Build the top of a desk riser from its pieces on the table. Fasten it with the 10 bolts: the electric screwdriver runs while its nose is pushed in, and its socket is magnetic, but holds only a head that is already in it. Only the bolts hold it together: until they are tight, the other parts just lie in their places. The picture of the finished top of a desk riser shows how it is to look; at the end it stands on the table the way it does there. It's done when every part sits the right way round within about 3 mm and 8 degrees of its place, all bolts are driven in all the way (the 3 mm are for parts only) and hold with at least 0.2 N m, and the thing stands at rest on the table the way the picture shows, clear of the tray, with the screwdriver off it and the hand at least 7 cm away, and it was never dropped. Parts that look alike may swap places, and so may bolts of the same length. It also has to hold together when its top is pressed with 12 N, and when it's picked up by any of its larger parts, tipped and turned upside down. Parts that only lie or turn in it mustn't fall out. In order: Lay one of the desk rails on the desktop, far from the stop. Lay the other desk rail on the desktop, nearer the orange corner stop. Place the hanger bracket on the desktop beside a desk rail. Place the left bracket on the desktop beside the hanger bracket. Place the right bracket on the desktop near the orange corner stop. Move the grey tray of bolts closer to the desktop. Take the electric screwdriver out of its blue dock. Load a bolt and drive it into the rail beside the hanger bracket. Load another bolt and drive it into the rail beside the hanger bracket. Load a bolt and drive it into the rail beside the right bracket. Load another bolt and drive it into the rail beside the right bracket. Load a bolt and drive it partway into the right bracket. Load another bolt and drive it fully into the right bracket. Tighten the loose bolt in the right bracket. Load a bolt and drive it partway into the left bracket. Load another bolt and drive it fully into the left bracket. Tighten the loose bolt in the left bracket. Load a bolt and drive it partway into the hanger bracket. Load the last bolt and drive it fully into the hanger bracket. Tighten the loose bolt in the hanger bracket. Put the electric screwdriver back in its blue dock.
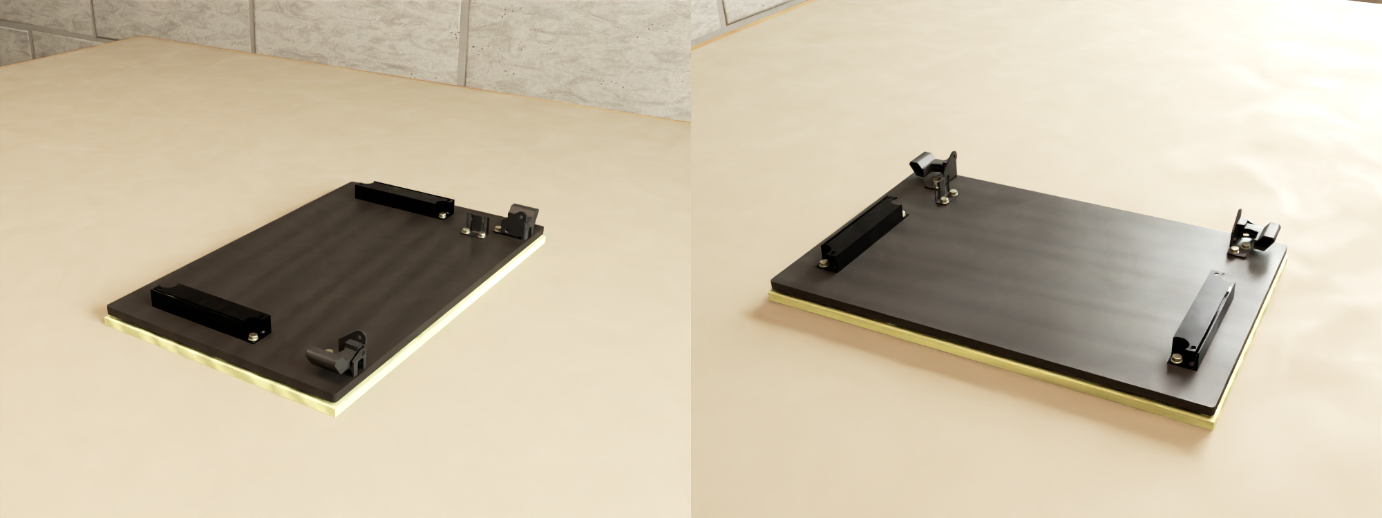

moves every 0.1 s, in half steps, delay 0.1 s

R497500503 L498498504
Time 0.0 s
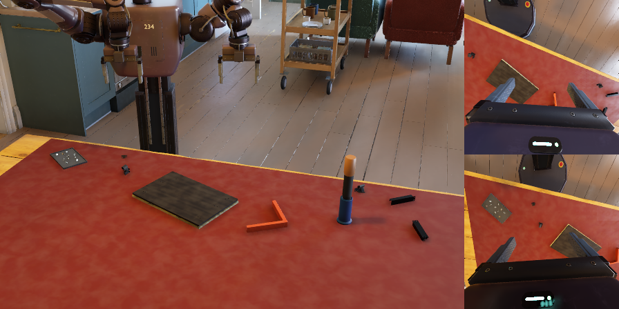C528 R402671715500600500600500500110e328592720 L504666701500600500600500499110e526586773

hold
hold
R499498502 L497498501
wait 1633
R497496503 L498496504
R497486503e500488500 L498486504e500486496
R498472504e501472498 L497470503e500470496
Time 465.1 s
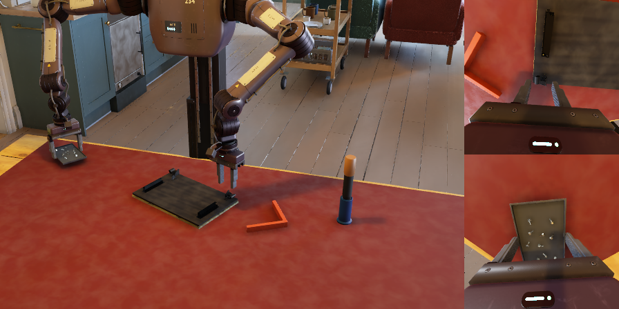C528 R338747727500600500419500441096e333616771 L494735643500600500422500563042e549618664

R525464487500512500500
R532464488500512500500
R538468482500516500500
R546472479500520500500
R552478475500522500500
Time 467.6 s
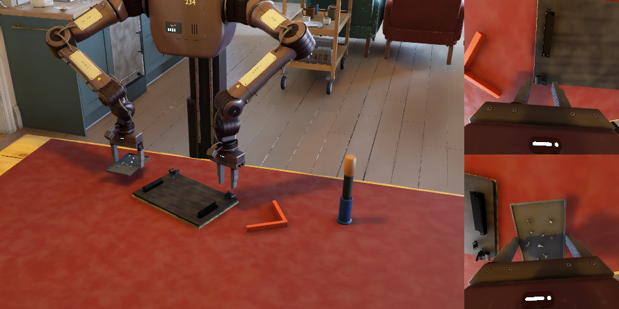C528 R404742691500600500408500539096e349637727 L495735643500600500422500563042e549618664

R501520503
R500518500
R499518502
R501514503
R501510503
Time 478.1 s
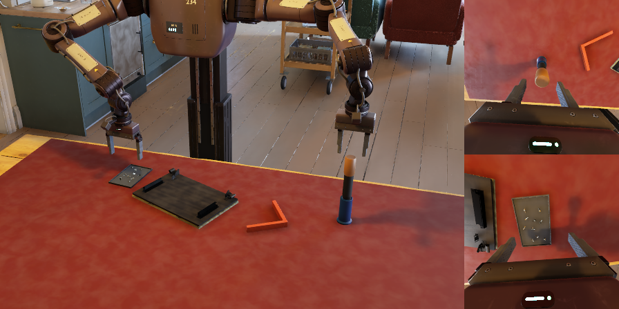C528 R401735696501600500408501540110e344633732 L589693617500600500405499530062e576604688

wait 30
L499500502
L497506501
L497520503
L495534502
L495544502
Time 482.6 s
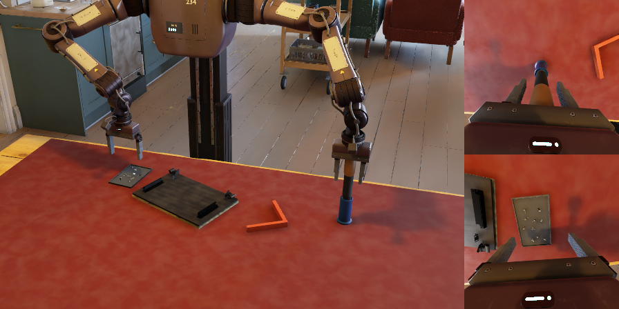C528 R401735696501600499408501540110e344633732 L588717617499600500405499530062e572611682

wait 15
L498500504500500500460
L498500504500500500460
L498500504500500500460
L498500504500500500460
L498500504498500499460
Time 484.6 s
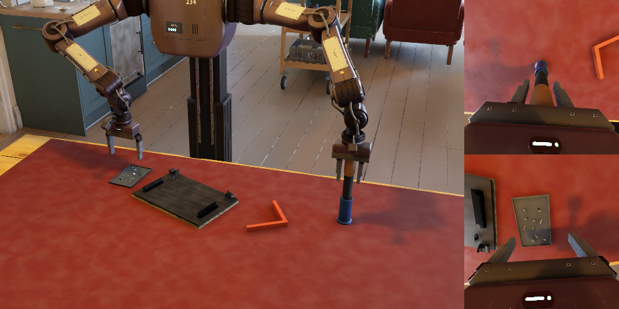C528 R401735696501600499408501540110e344633732 L588717617500600500405499530043e572611681

L498500504500500500466
hold
hold
hold
hold
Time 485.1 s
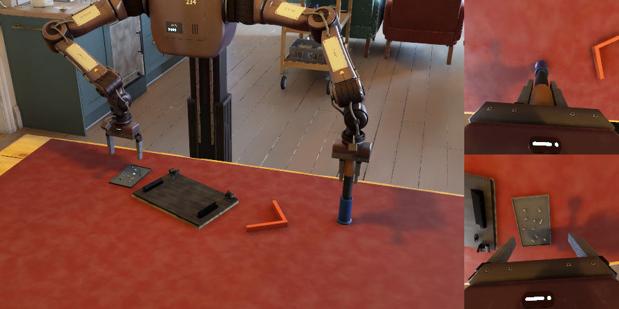C528 R401735696501600499408501540110e344633732 L588717617500600500405500530034e572611681

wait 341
R499500502500500500460 L498498504
R499502502500492500460 L498496504
R501504503500478500460 L498488504
R506506502500462500500 L498476504
R507510503500446500460 L498462506
R507514503500432500460 L498448506
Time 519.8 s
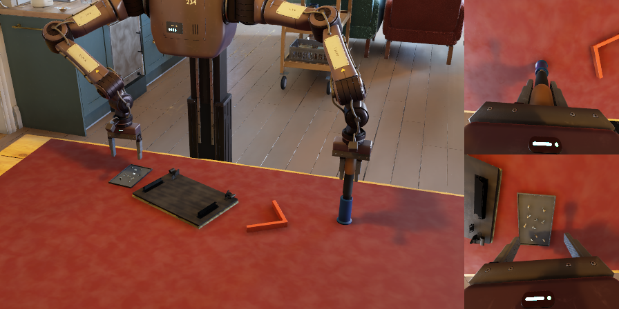C528 R402736696500600500402500519085e344633731 L588714617500600500405500530034e572610682

R508516501498424499460 L498438504
R510518502498422499460 L497430501
R510520502500424500460 L498426504
R508526501500438500460 L494426504500498500500
R506532502500456500468 L487432505
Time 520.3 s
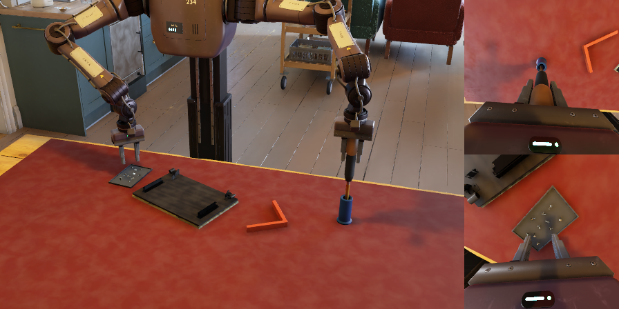C528 R405742695500600500415500447028e348633725 L588695617500600500404500529034e576605688

R502534505500474500500 L469444511501496503500
R501532503498488499500 L447456516502492505500
R499524502498496499500 L426472520503490508500
R498516504 L409484524503486508500
L402492525504486511500
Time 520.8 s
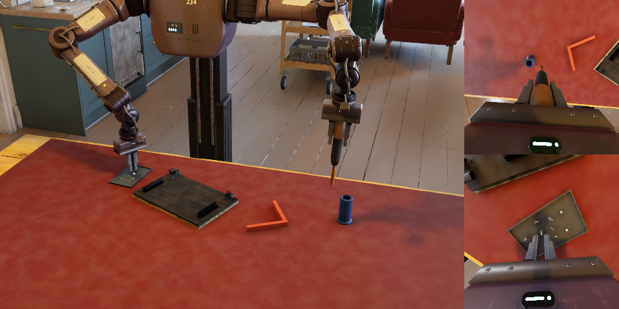C528 R406750696500600500423500436010e350636724 L575686620495600501403495523034e579604691

L399494526504486511500
L397496527504484511500
L394496528504484511500
L397494527506484511500
L399494528506486511500e490490483
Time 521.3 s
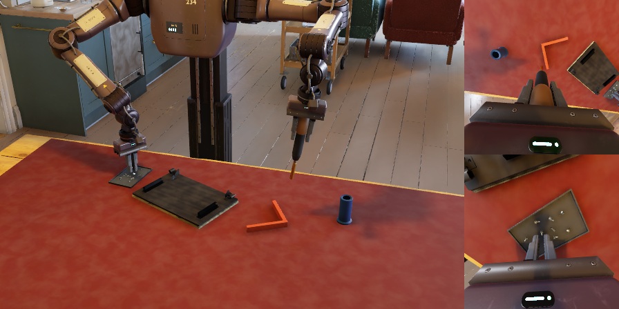C528 R406750696500600499423500437010e351637724 L547685627486599504401486508034e580605693

L397494525506486511500
L397494525507484509500
L397496525507484509500
L394494524506486511500e480494472
Re499504493 L396494525507486509500
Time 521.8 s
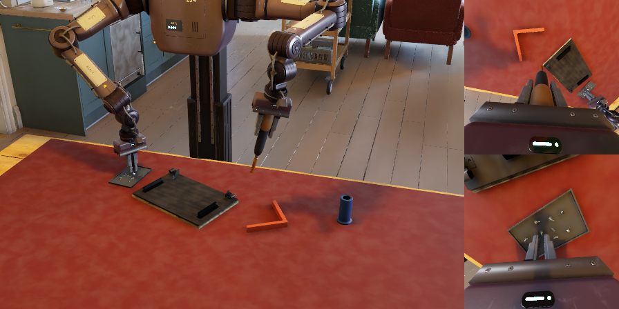C528 R406750696500600499423500437010e351636724 L519685634476597508403477493034e577604689

R499500502 L397494525507486509500e475494467
L397494525509486510500
L397490525507486509500
L400496531509486510500
L397492527509486510500e464496463
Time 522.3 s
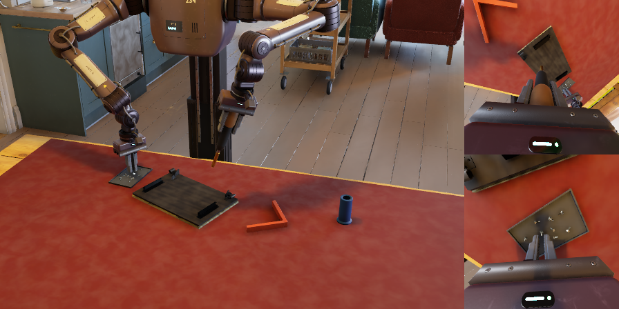C528 R406750696500600500423500437010e351635723 L491684640467594511407470478034e571603681

L397492525509486510500
L398490524508486508500
L397490525509486508500
L400494524509486508500
L412496521508488508500
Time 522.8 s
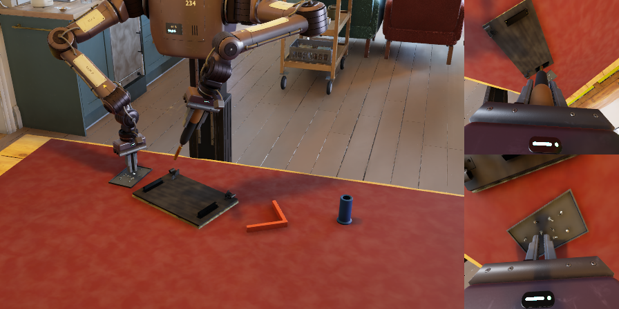C528 R405750696500600499423500437010e351637723 L463683647457589514414465463034e560603670

L429496519506490507500e457504473
L451494513504494506500
L470494509502496505500
hold
hold
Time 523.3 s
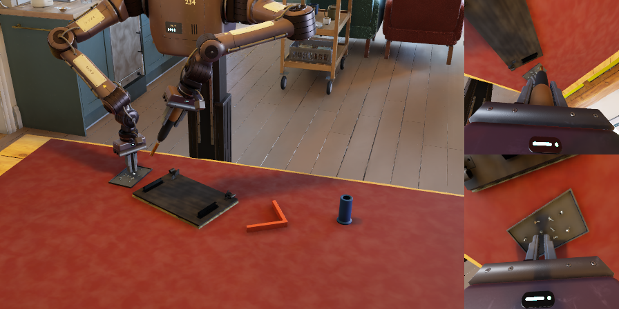C528 R405750696500600499423500437010e351636723 L448682650452587515419463455034e550605664

L501498503
L501498503
hold
hold
L501496503
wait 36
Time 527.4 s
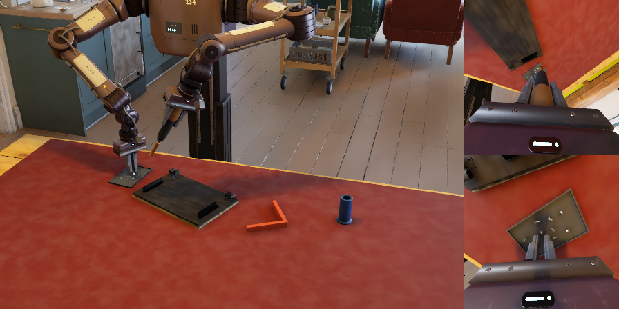C528 R405750696500600499423500437010e351636723 L448683650452587515419463455034e550605664

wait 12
R501500503
R499504502
R499508502
R499510502
R499508502
R501504503
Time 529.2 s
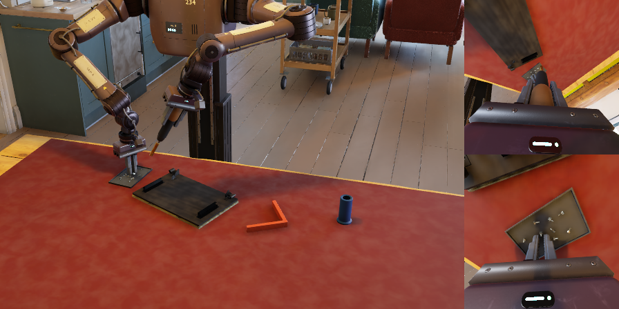C528 R405752696500600500423500437010e351637723 L448683650452587515419463455034e550605664

R501502503
hold
R500500500500500500490
hold
hold
hold
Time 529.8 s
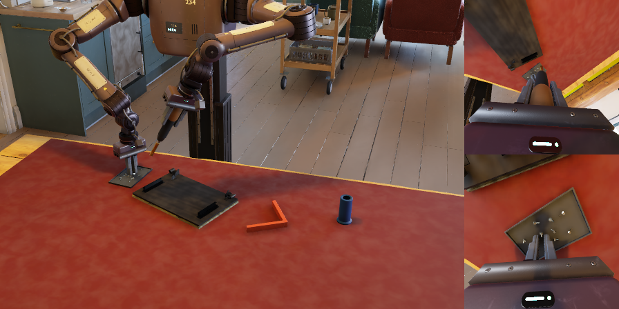C528 R405753696500600500423500437008e352637723 L448682650452587515419463455034e550605664

hold
R499500502
hold
hold
hold
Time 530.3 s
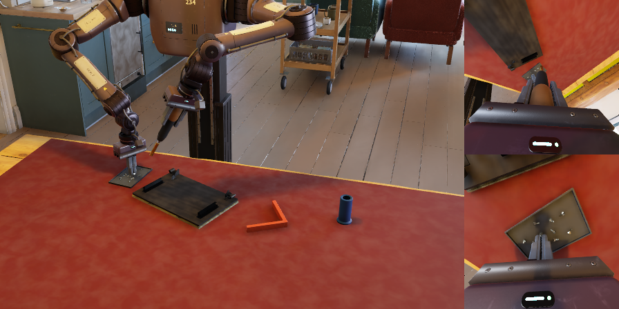C528 R405753696500600500423500437001e352637723 L448683650452587515419463455034e550605664

hold
hold
hold
hold
hold
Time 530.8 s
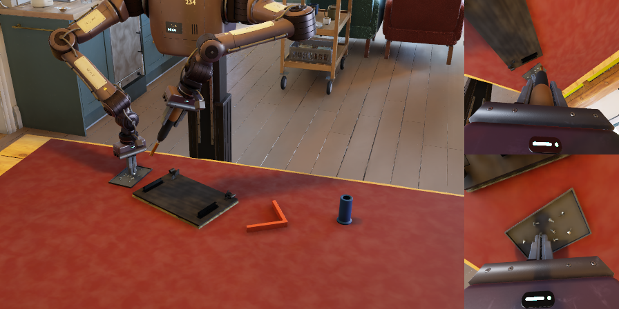C528 R405753696500600500423500437002e352637723 L448683650452587515419463455034e550605664

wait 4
R499498502
R499492502
R502484501
R503470497499498497500
R505458493498496495500
R509450480495490487500
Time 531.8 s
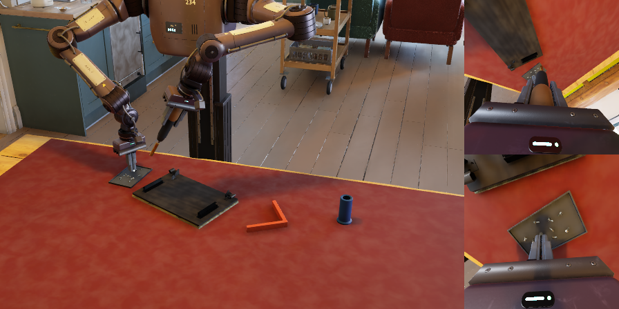C528 R406748695502600499423500436002e350636723 L448683650452587515419463455034e550605664

R514446462492482479500
R523446447487476470500
R529448434484470462500
R531448428478468460500
R532446427474468458500
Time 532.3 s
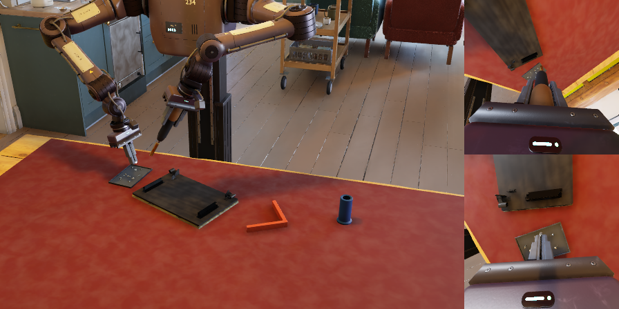C528 R411734681528596491440510420002e344628728 L448682650452587515419463455034e550605664

R532446427472470459500
R533448429471472461500
R535460439475476467500
R537472449478482475500
R536486463485488485500
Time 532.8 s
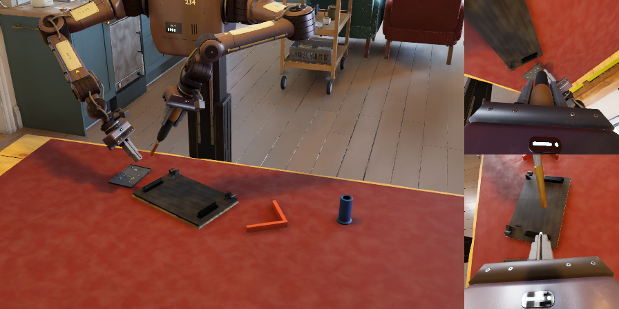C528 R421721660563575480468502405002e343627729 L448683650452587515419463455034e550605664

R532496477491494490500
R524502489
R514506497
R506502501
hold
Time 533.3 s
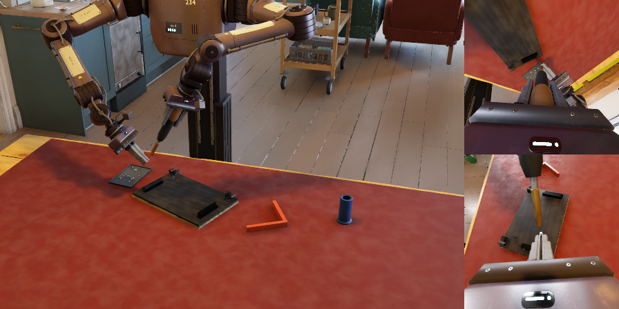C528 R427721657567571479471500404002e346630726 L448682650452587515419463455034e550605664

hold
hold
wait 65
L501496503497506501500
L501496503492514503500
L499498502487524505500
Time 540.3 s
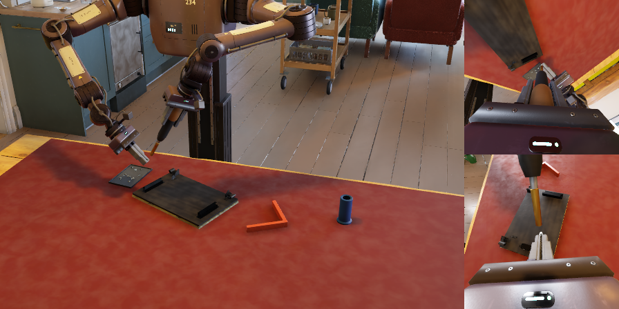C528 R427721657567571479470500404002e346630726 L448682650452587515417461460034e550605664

L499498502481534505500
L502496501475544507500
L501494503472552510500
L501496503469556511500
L501496503467558510500e493484497
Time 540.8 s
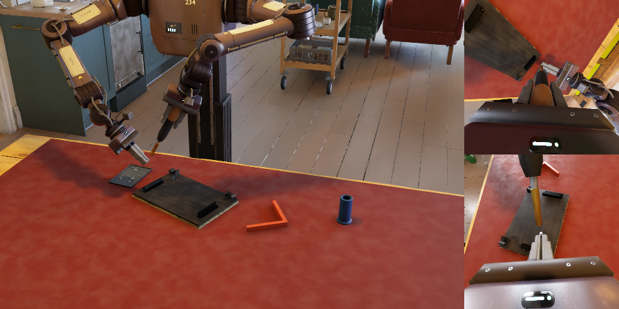C528 R427721657567571479470500404002e346630726 L448682650452587515413452503034e550603664

L499496502467556510500
L499496502469556511500
L501498503469556511500
L502496501469554511500
L501496503473548508500e490484498
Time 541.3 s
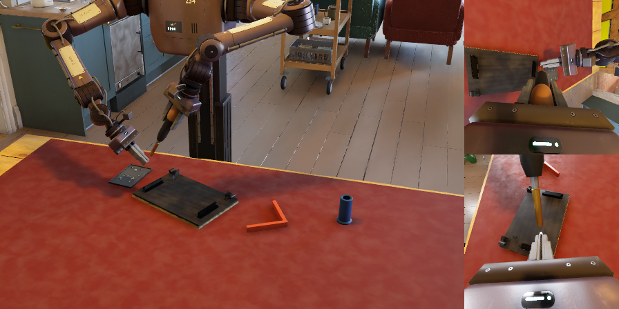C528 R427721657567571479470500404002e346629726 L448682650452587514435454560034e549600664

L501496503478540506500
L499494502485528504500
L499496502491518505500
L501498503495508502500
hold
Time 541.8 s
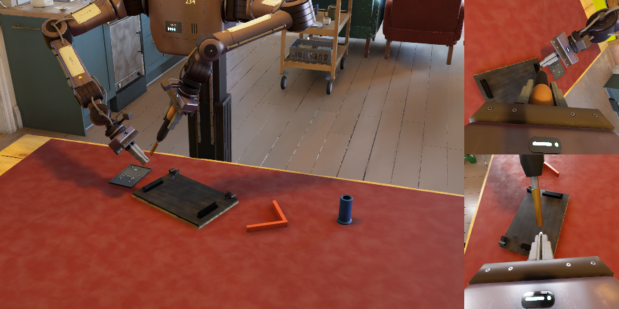C528 R427721657567571479470500404002e346629726 L447682650452586515458462583034e549598664

L502496501500500500500
hold
hold
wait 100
R501498503499500497500 L498498504
R501500503498500495500 L498502506
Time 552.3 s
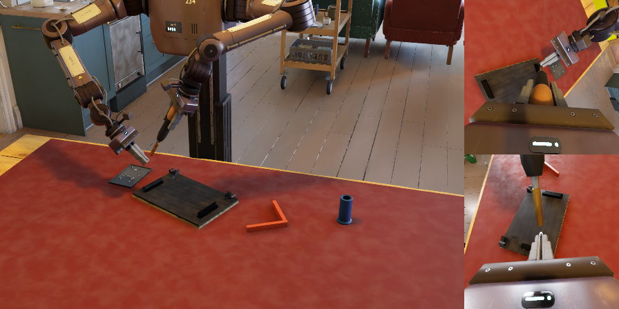C528 R427721657567571479470500404002e346629726 L447682650452587515458463583034e548598664

R501500503496500489500 L496508505
R502500501495500487500 L491512505
R502500501497500488500 L491512505
R501500503498500490500 L496508505
R499496502
